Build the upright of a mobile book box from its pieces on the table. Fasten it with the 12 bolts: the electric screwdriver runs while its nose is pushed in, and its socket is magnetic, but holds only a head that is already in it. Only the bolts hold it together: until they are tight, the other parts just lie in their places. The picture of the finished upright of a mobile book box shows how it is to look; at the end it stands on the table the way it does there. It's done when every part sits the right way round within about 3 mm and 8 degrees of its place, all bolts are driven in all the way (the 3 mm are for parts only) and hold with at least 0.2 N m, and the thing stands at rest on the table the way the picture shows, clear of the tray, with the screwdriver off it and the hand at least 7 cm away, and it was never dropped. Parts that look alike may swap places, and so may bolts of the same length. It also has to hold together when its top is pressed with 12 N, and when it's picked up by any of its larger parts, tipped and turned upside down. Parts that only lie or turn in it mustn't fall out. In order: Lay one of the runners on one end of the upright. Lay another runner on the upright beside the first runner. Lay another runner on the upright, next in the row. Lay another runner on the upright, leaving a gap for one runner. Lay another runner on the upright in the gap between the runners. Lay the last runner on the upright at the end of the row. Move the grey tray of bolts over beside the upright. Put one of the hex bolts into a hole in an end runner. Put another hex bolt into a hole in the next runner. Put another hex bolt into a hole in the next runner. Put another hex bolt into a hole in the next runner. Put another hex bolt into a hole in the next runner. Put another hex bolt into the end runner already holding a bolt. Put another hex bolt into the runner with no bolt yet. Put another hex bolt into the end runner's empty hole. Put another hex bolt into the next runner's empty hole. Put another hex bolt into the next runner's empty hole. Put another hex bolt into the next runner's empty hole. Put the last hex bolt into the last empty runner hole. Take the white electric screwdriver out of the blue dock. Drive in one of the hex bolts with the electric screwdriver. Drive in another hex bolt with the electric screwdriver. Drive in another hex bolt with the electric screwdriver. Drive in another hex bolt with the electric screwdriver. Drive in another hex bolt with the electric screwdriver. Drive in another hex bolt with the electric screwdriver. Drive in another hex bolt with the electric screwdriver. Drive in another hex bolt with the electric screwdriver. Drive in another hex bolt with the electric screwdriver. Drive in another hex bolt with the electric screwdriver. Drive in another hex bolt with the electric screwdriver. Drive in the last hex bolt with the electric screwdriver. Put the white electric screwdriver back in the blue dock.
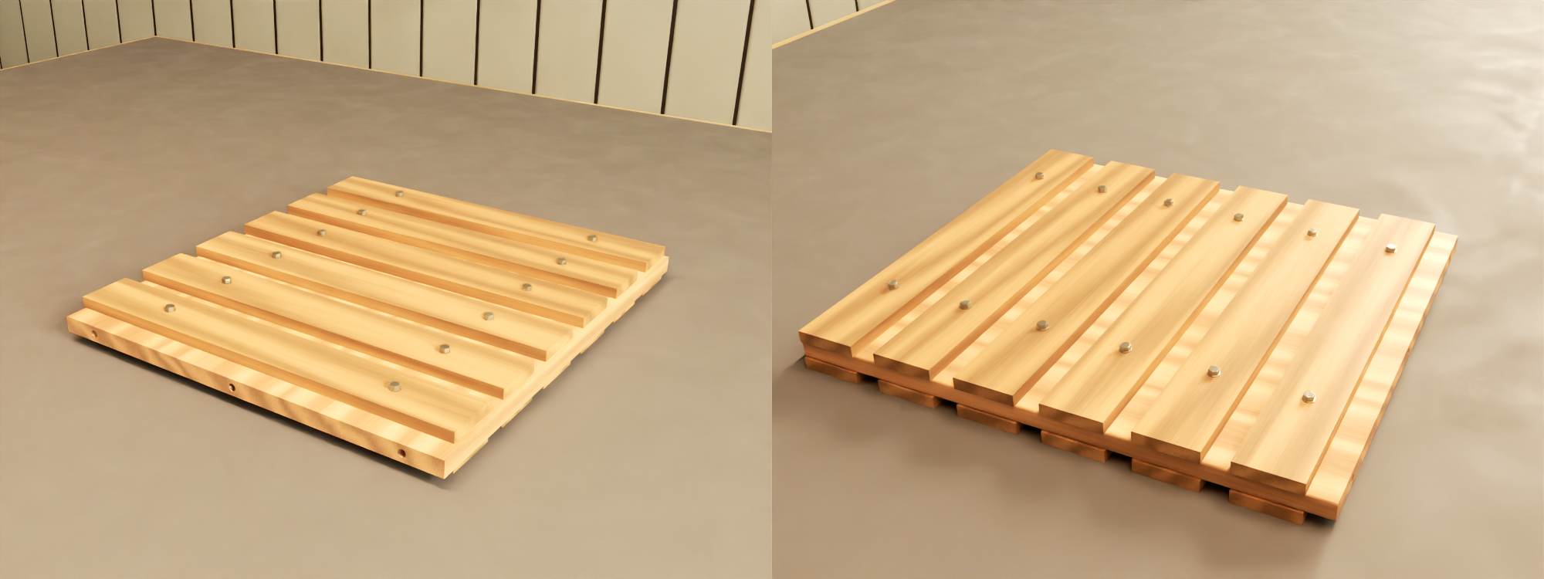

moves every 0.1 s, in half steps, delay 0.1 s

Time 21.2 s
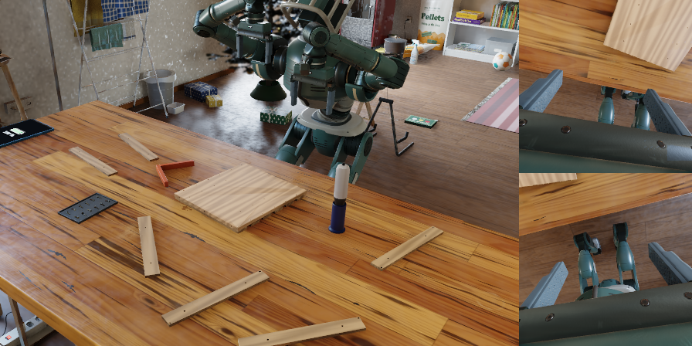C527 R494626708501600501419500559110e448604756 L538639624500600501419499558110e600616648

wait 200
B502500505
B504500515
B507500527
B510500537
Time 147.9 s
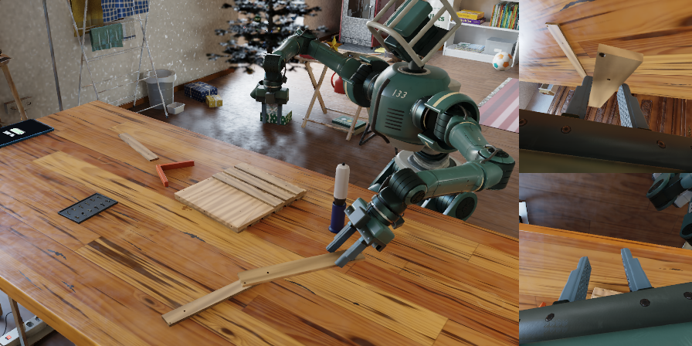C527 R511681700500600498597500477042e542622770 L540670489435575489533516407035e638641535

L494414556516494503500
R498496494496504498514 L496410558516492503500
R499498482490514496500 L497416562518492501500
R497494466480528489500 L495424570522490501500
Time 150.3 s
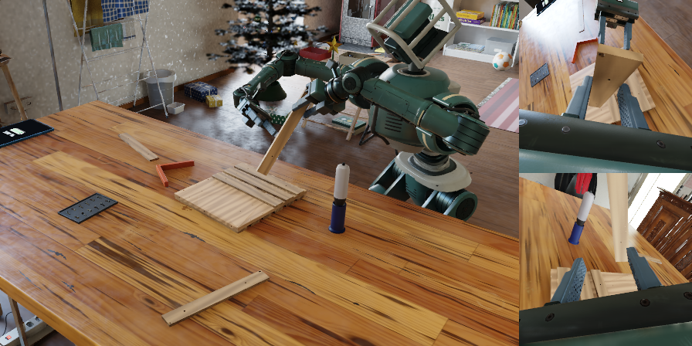C527 R506661637539511408429440463056e525639751 L527636614440560553579553531035e621622541

R508492456493502478500 L486500549506498498500
R511496474 L493500530
R506500490500500500500
R502500498 L500500502
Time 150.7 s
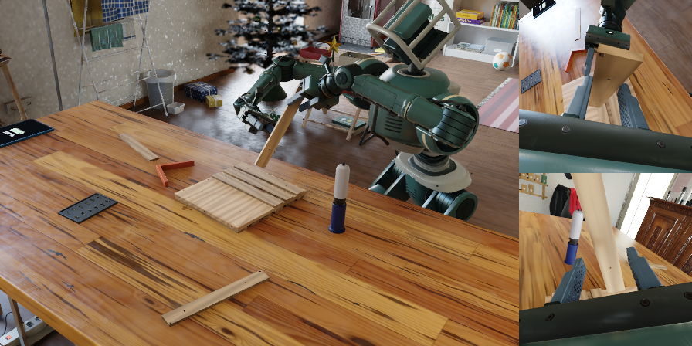C527 R508659628539501408421449466056e522642744 L525636624440558555580550534035e613618545

R500500500500500500500 L500500500502500500500
L500500500
hold
hold
hold
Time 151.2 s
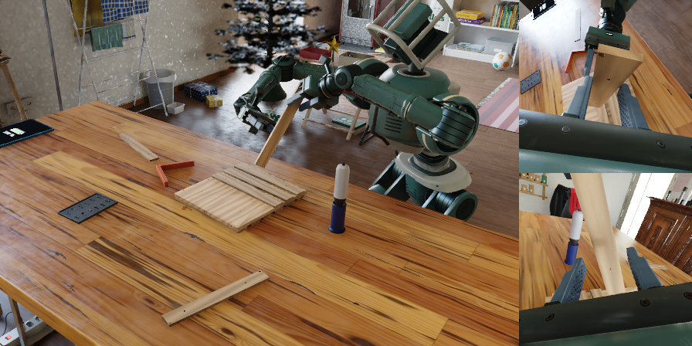C527 R508659628539501408421450466056e522642744 L525636624440558556580550534035e613619545

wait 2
B500500501
B500499508
B501497520
B501495534
B502493547
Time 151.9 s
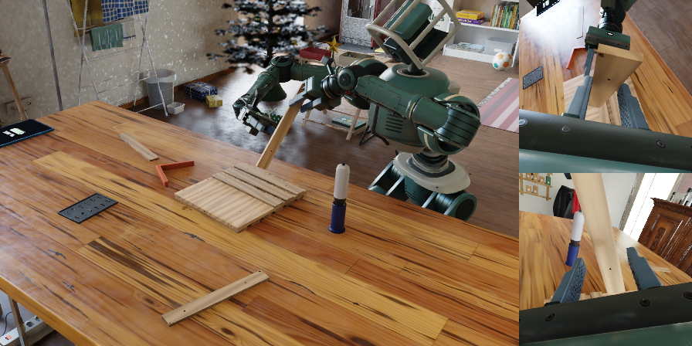C527 R509659624542501409422449463056e520642742 L526636620438558553578550537035e616619545

B502491558
B502490566
B502489571
B503489573
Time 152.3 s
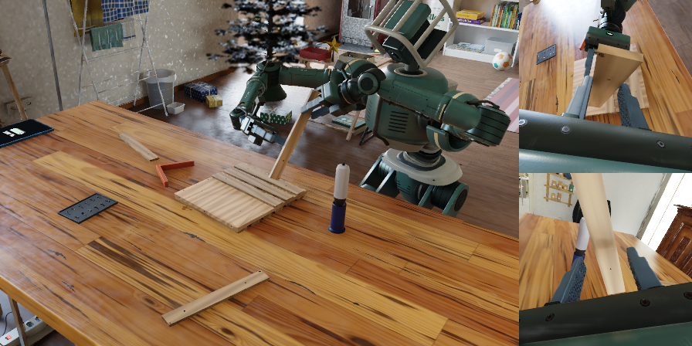C527 R517659606558501419430449450056e507642725 L534636606429558541570550551035e635619547

B503489572
B503490567
B502491559
R500500500 B501493549
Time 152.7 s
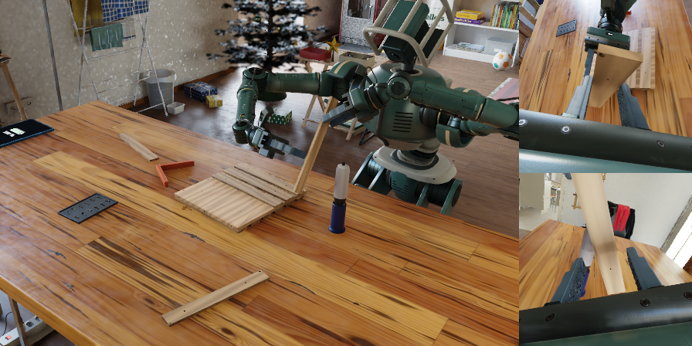C527 R530659588574501433442449436056e495642701 L547636591422558525558550565035e658619555

B501495538
B501497524
B501498510
hold
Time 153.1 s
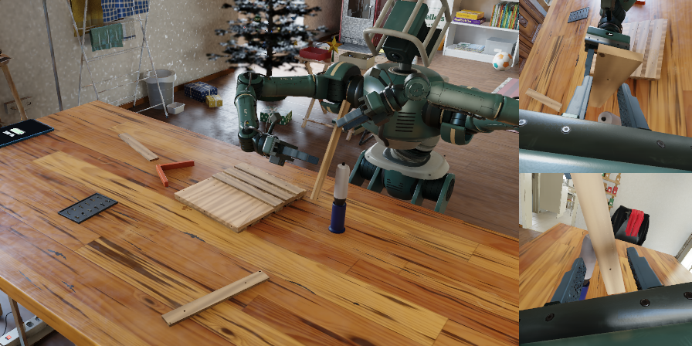C527 R537659580580501440449450430056e491642687 L554636585420558517551550570035e670619561

hold
hold
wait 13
R504500498
R512498491500502502500
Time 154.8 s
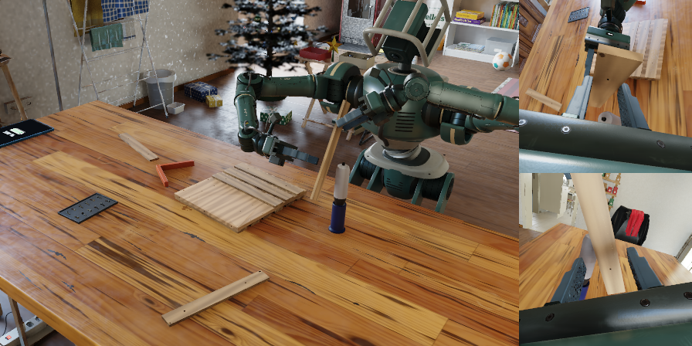C527 R537659580580501440449449431056e490642687 L554636585420558517551550570035e670619562

R523498483502502502500
R529498477502502502500
R531500477502502502500
R527500481
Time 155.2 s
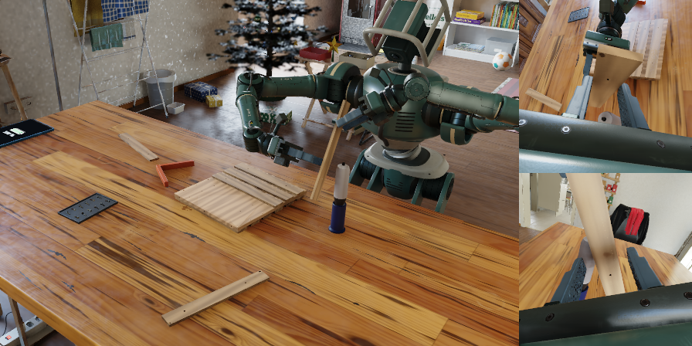C527 R541659577579502439449449431056e491642684 L554636585420558517551550570035e670619562

R517500487
hold
R502500500
R500500500500500500460
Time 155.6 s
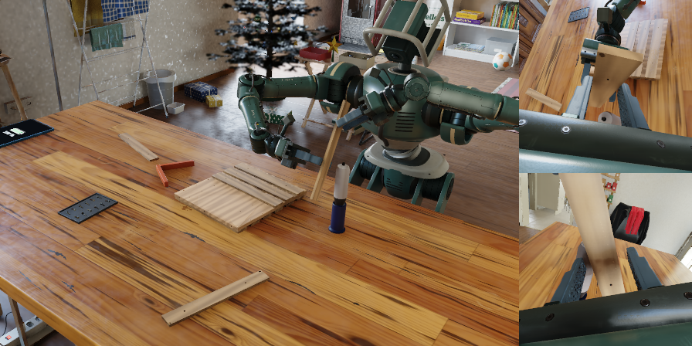C527 R545659574579503439449449431056e492642681 L554636585420558517551550570035e670619562

R500500500500500500460
R500500500500500500460
R500500500500500500460
R500500500500500500462
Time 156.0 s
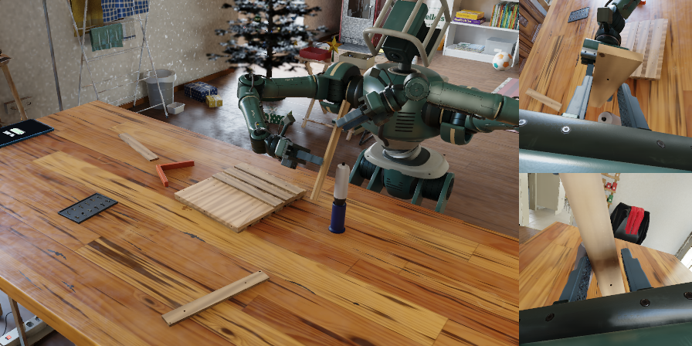C527 R545659574579503439449449431038e492642681 L554636585420558517551550570035e670619562

hold
hold
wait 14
L500500500500500500519
hold
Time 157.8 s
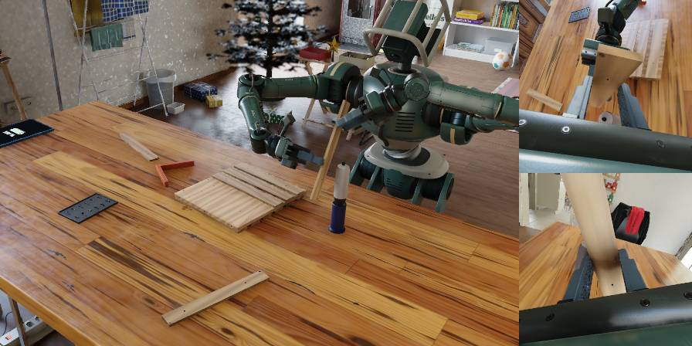C527 R545659574579503439449449431035e492642681 L554636585420558517551550570035e670619562

L500500500
hold
R494500506 L508500494
R479498515 L521500483
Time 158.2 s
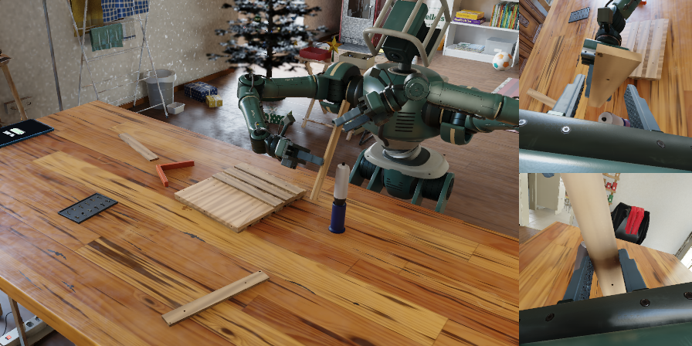C527 R545659574579503439449449431035e492642681 L554636584420558517551550570054e671619562

R465502523496500510500 L539504470500500498500
R451512526489498528500 L558512460500500494500
R447520524484496541500 L570524457497500486500
R453524518482492551500 L578542461495500476500
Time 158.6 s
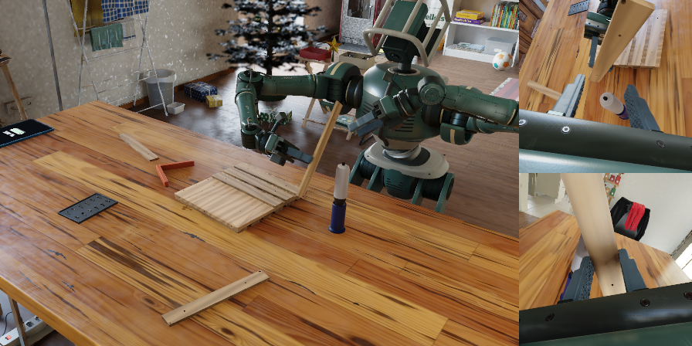C527 R536660579579510439457439433035e491640686 L564638578422560517552548570054e678622562

R457528512480490557500 L582556465493500466500
R460530508480486557500e504470498 L585562468492500462500
R460530510480482557500 L585566468490500460500
R458528510482480557500 L586568466492500460500
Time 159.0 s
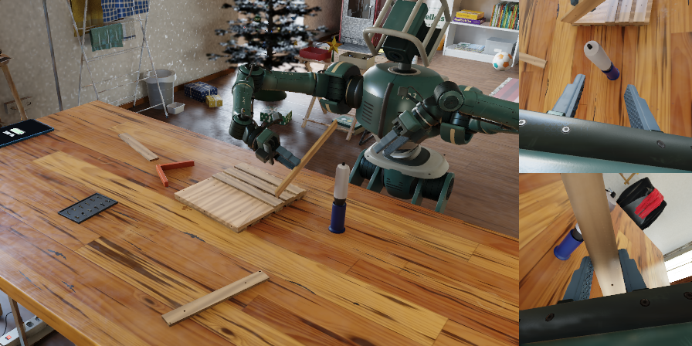C527 R527666581575534443493418443035e491635687 L582650571439578513563538568054e687626564

R456530508482478555500 L586568464492500458500
R458530510484474553500 L588566464490500458500
R458530510486472551500 L590564466490500460500
R460526510486470551500 L589562468492500460500e520506509
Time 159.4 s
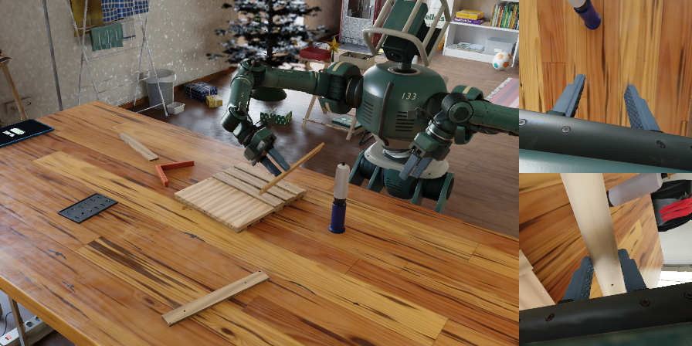C527 R518673584566556450537418457035e492631686 L601664563465593508573521565054e693628566

R459526512488466550500 L585558470492500460500
R457526512490464550500 L577552473492500464500
R456526510490462548500e509484480 L563542479493500472500
R456526510492460546500 L545530484495500480500
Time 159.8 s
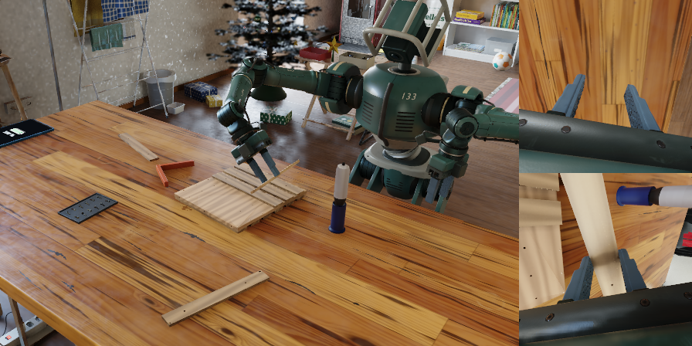C527 R509679586553574459574436480035e493628683 L619676557492600503576504564054e697630567

R455524512496456544500 L526518491497500488500
R455524514498456542500 L510508496498500494500
R457526514500454542500
R455524512502452540500
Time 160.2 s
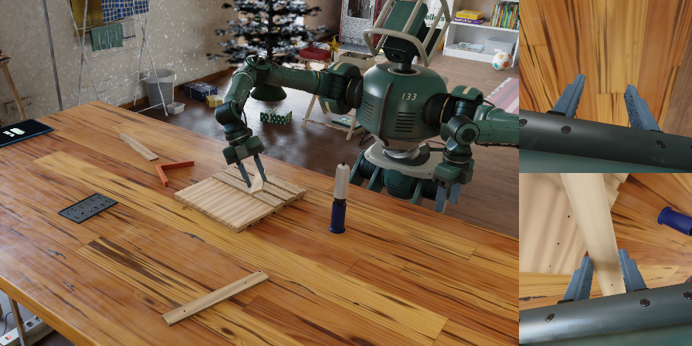C527 R498686590535590473594468514035e495626677 L624680556500600501577500564054e698632568

R455524512504450538500
R455524512506450536500
R453524514509450532500
R453526514511448530500e513498471
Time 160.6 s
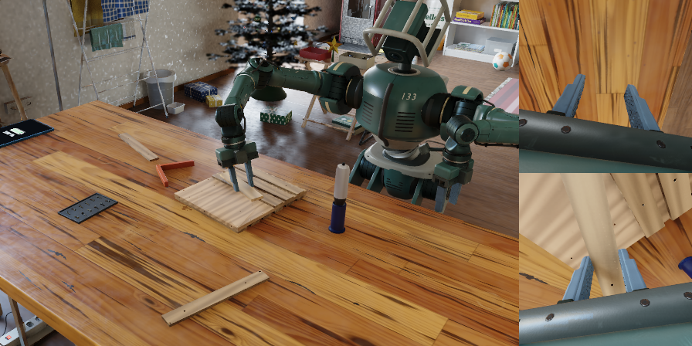C527 R489690592519597486589489544035e497626672 L623680556500600501577500564054e698632568

R457534512513452529500
R466544511513460523500
R476548509509472514500
R486542503504486508500
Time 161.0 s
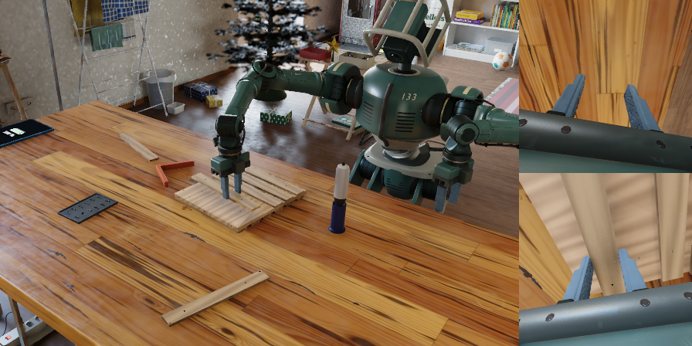C527 R480699595503600499571499571035e500627666 L623680556500600501577500564054e698632568

R494526502
R500512500
R500502500500500500500
hold
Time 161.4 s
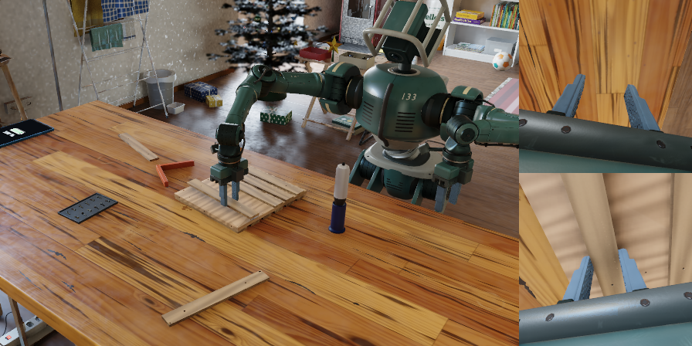C527 R479704595501600500568500573035e499630665 L623680556500600501577500564054e698632568

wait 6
R500502500500500498500
R502506500500500496500
R502510500
R502508500
